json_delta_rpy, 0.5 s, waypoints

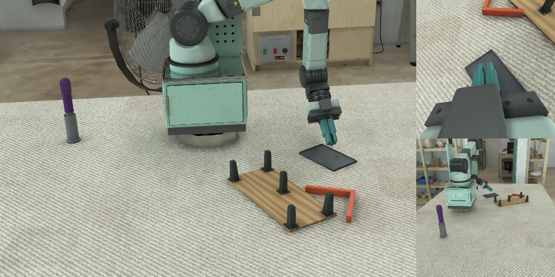R 206 364 63, 77 11 -63, 11 -99 -4, 7. Camera 1819 -6 840, -91 0 -42, 3 100 -4

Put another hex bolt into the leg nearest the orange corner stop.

{"arm": {"position": {"x": 177.0, "y": -24.2, "z": 63.6}, "rotation": {"roll": 15.1, "pitch": 24.8, "yaw": -0.9}, "grip": 0.08}}
